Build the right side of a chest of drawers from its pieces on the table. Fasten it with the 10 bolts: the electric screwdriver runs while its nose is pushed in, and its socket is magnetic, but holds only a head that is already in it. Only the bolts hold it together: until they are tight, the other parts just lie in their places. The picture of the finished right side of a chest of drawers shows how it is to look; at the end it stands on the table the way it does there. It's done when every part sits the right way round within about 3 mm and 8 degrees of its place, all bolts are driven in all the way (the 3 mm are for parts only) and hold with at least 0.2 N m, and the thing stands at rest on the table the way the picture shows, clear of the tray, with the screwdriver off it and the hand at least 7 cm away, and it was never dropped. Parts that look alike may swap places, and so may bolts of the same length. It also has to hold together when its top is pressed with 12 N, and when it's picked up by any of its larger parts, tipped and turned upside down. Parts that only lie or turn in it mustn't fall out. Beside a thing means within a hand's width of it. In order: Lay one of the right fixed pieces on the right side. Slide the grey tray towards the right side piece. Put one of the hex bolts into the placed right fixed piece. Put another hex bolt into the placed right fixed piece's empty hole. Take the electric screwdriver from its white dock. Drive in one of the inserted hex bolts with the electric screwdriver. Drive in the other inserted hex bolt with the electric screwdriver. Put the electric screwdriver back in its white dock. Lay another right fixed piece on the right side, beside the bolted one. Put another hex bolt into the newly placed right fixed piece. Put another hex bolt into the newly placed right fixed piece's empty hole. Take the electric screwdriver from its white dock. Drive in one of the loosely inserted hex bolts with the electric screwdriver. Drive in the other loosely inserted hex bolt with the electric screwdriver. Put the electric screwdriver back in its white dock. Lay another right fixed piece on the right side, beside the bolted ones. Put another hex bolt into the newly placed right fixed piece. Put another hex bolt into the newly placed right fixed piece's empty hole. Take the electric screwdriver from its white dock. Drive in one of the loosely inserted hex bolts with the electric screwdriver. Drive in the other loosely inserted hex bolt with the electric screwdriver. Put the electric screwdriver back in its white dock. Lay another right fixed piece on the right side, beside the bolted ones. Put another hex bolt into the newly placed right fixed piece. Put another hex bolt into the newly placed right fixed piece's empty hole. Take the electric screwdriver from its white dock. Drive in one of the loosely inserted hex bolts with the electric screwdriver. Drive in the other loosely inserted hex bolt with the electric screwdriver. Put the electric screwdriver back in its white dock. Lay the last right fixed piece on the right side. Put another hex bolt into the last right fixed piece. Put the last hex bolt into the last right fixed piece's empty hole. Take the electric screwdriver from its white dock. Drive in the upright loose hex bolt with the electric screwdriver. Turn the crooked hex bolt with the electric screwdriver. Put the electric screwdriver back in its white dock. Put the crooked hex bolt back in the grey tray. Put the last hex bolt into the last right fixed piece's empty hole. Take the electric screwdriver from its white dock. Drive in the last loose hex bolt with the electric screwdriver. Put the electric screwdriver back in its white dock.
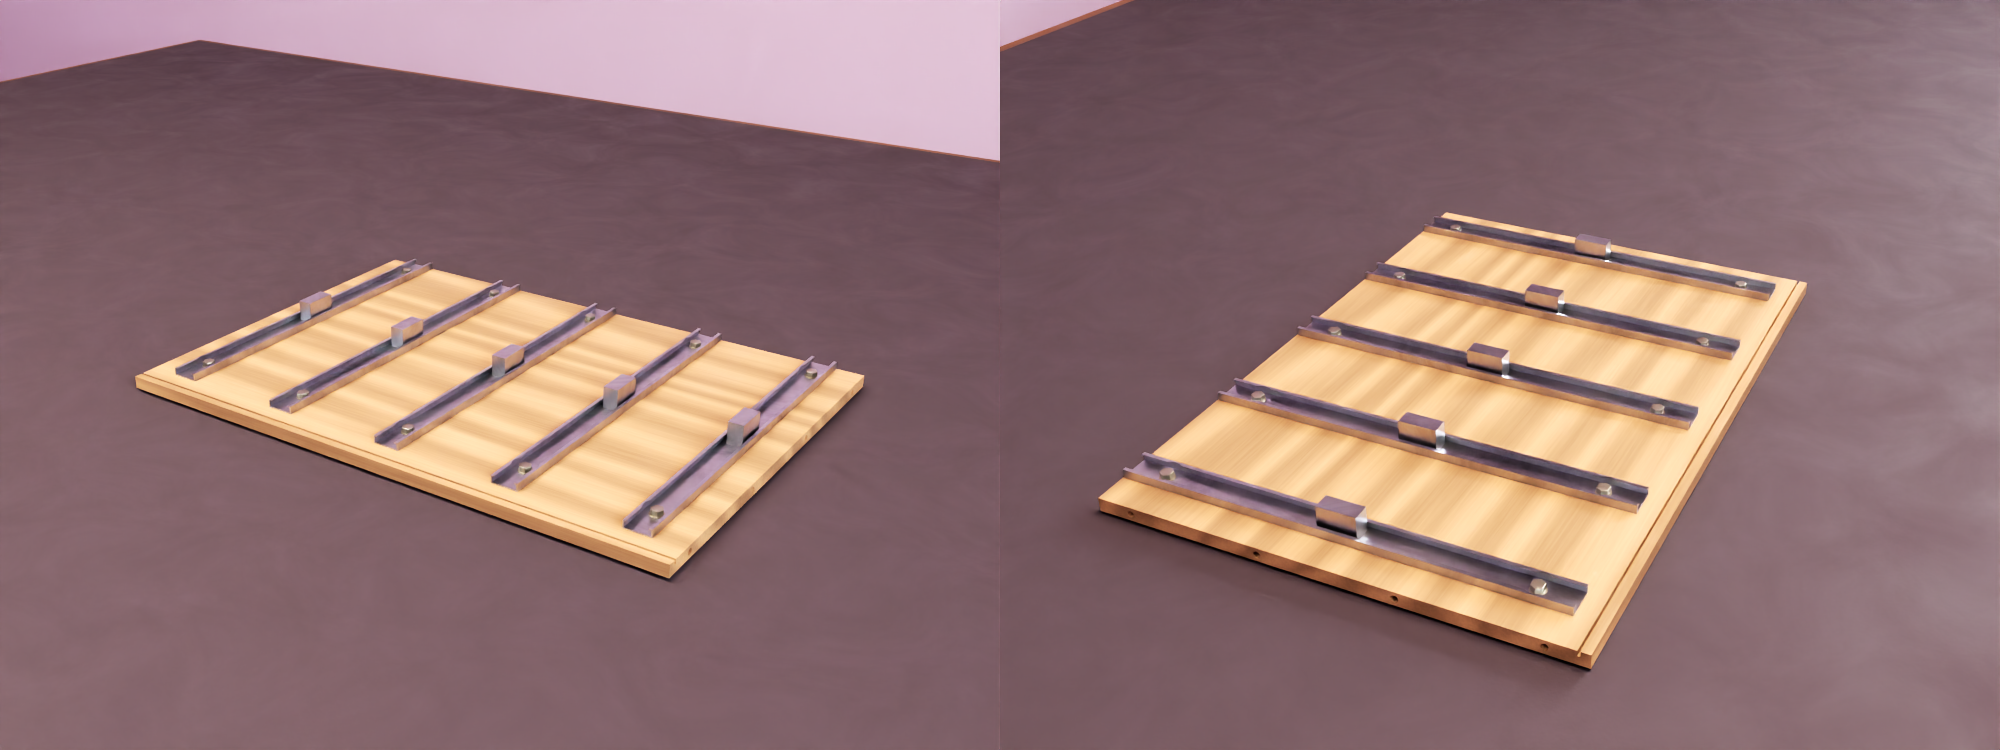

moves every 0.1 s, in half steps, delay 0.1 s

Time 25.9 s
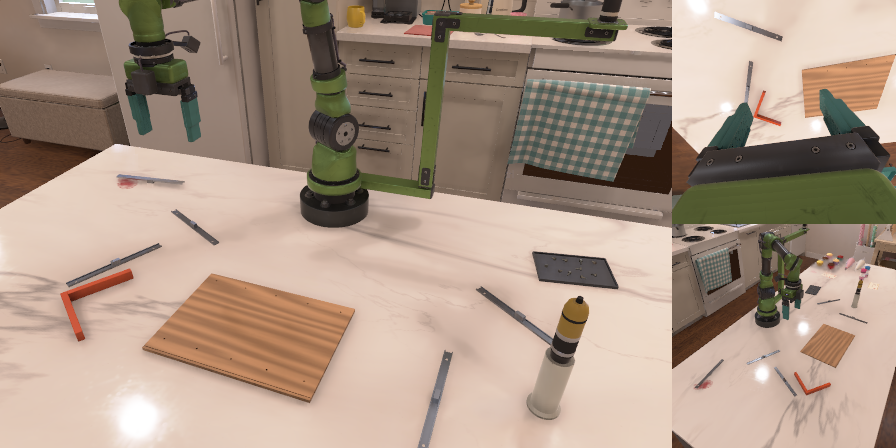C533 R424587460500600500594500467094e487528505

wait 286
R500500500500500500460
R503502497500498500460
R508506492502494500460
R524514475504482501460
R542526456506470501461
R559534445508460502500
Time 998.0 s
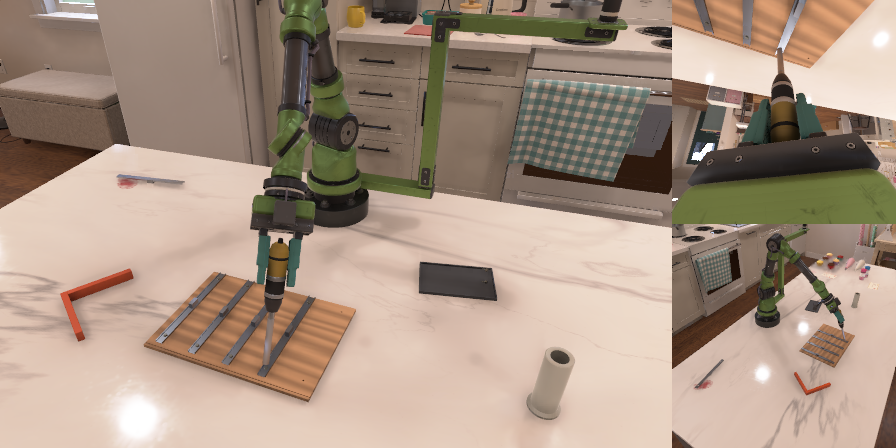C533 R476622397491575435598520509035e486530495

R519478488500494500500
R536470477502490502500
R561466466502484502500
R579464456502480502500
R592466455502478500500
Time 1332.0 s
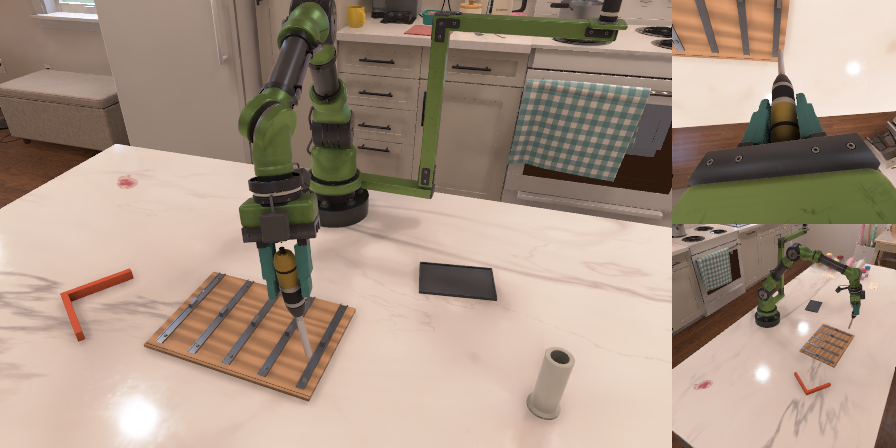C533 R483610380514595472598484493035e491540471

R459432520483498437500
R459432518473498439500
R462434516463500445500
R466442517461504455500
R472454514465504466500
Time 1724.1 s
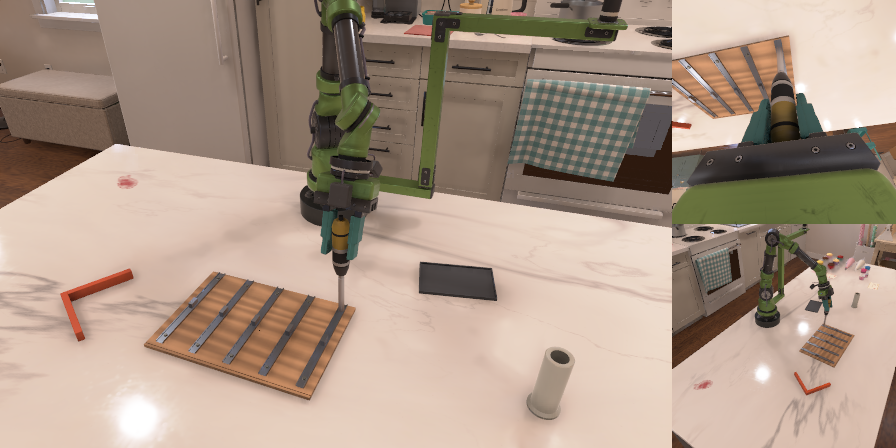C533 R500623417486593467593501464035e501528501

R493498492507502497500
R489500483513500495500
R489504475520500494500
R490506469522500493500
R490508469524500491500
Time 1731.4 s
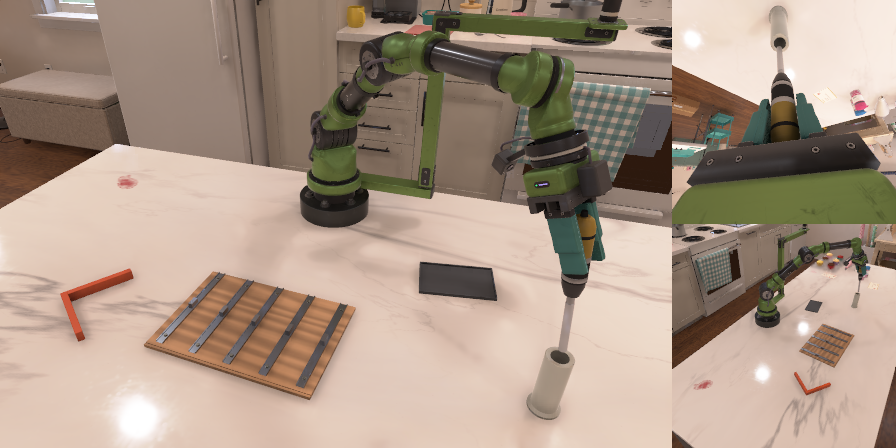C533 R576594370528588461576504565035e521553460

R505542497507500504500
R508562493509500504500
R509576488511500506500
R509580488511500506500
R506574491509500504500
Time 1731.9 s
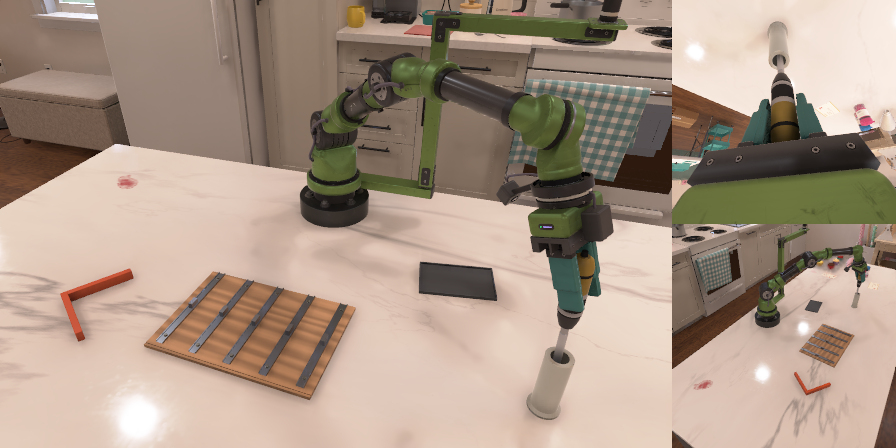C533 R578609369524592469576502565035e525561455

R506556493505500503500
R503538497
R500522498
R498518500
R498518500
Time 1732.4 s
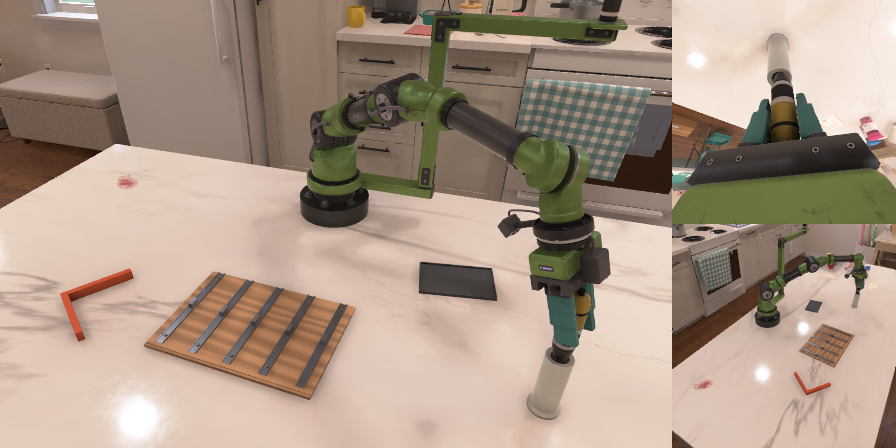C533 R579621367523593472576501565035e527568451

R498522500
hold
R498522500502500502500
hold
hold
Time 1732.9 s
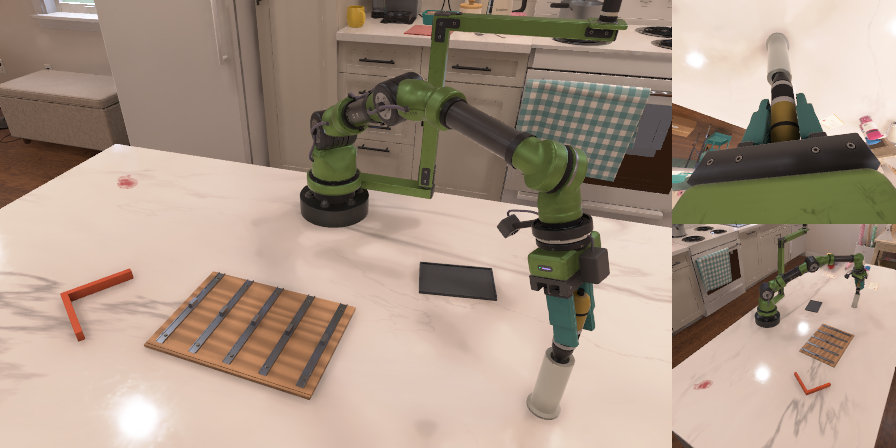C533 R579621367523593472576501565035e527568451

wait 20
R498518500
R496512499
R496504499
R496498499
R496494499
R500488502
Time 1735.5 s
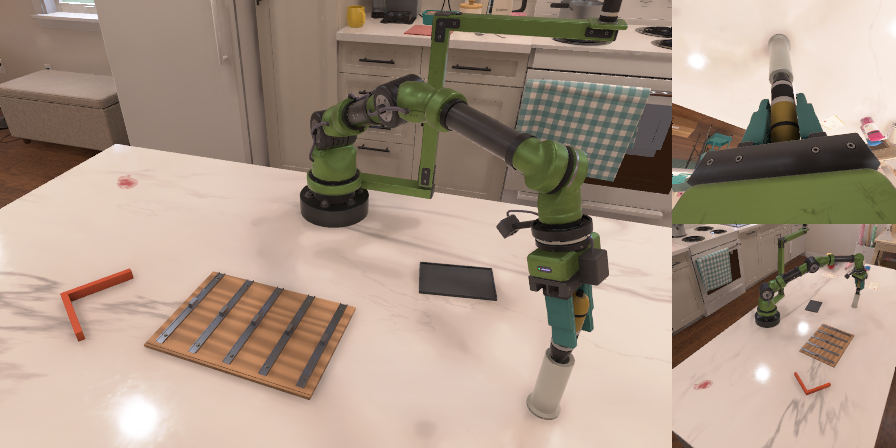C533 R578621367522594473576501565035e527568451

hold
hold
R500498500
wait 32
R500500498
R503500497
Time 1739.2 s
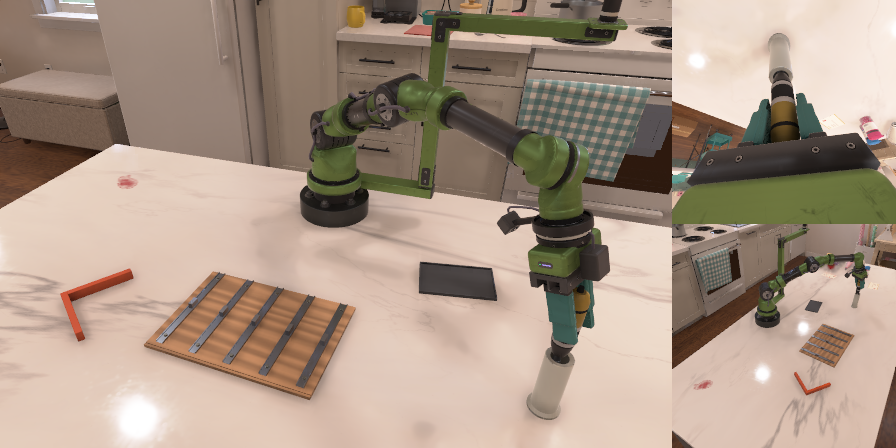C533 R578619367522594472576501565035e527568451

R503504497
R502508498
R500512498
R500514500
R500512500
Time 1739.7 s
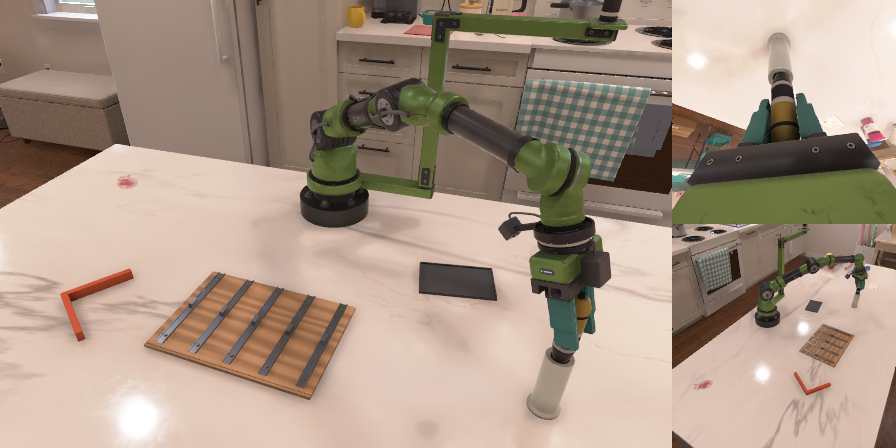C533 R579622367522594472576501565035e528570450

R500506500
R500504500
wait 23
R502504500500500500517
hold
hold
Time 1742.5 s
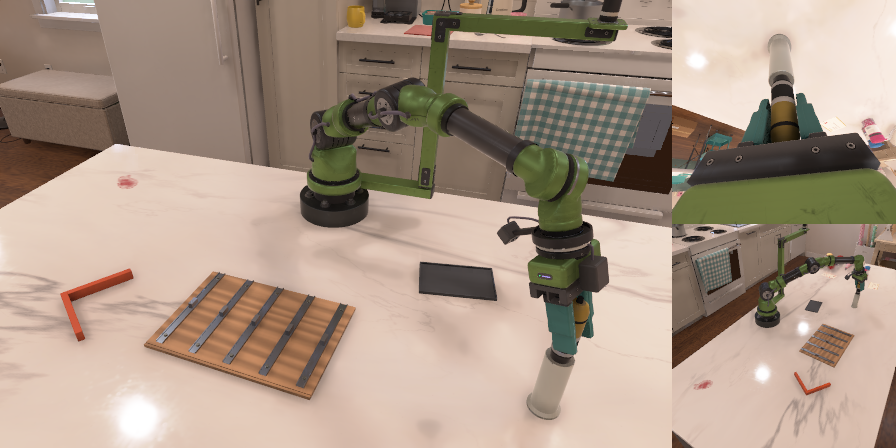C533 R578623367522594472576501565035e528570450

R500500500
hold
hold
R500494500
R500484500498500498500
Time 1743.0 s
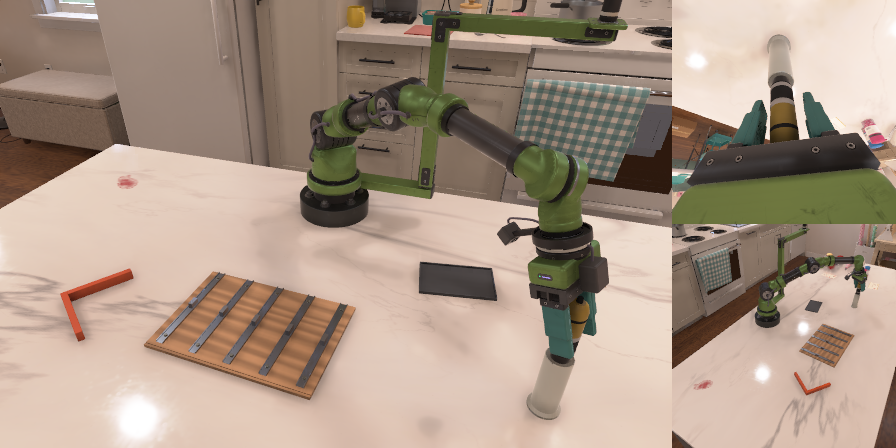C533 R579623367522594472576501565052e528570450

R500462500495500497500
R500436498491500496500
R502420500489500495500
R502414500489500494500
R500428500491500494500
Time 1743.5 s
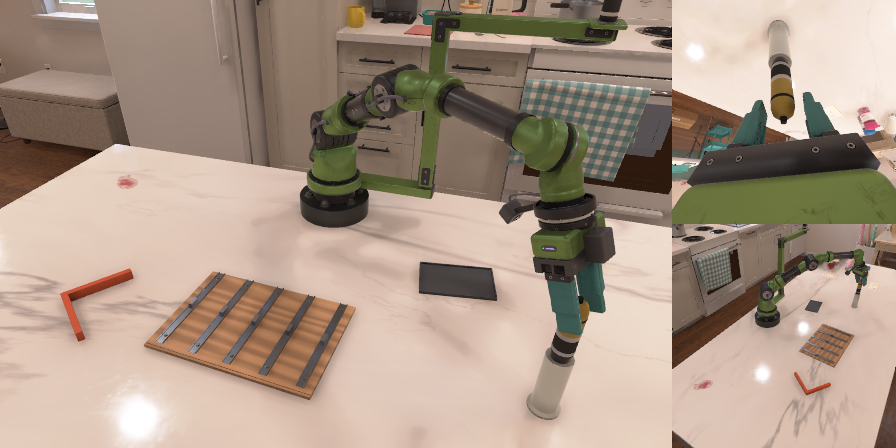C533 R579611367525591467576503565052e526564453

R498452498495500497500
R500476500
R500492500498500500500
hold
hold
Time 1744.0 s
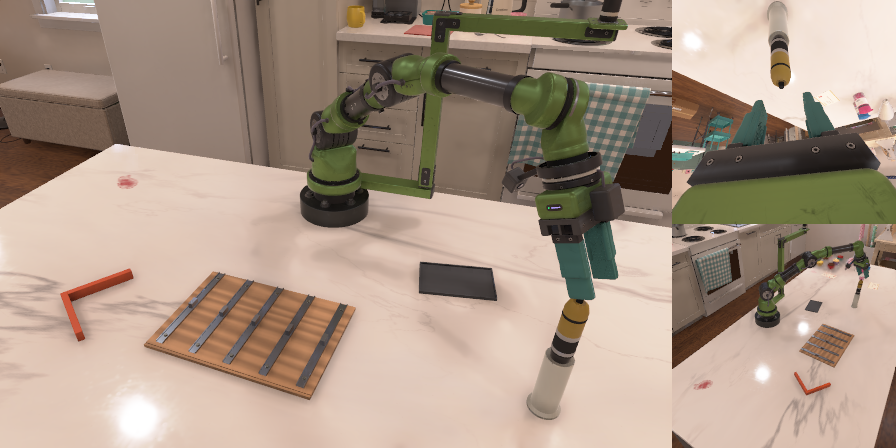C533 R579599367527589462576504565052e525561455

hold
hold
hold
hold
hold
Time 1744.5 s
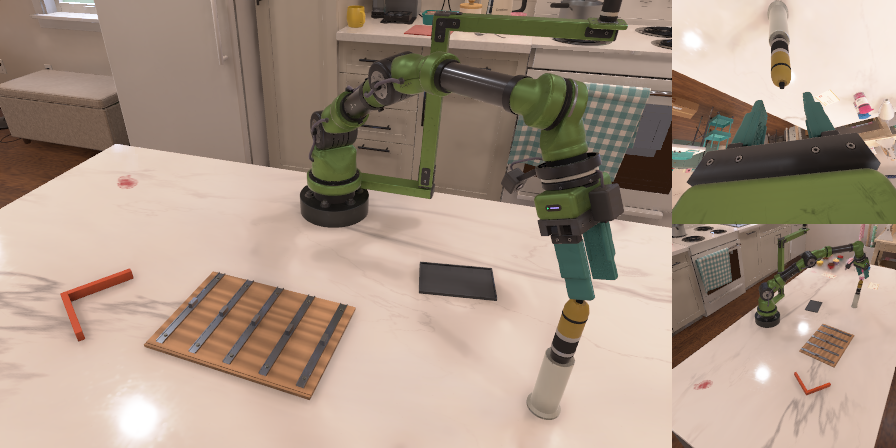C533 R579599367528588462576504565052e525560455

hold
hold
hold
hold
hold
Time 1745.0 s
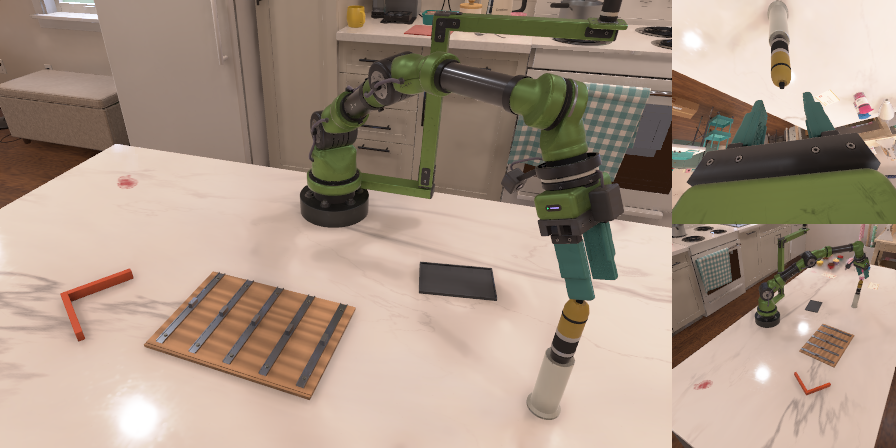C533 R579599367528588462576504565052e525560455

done
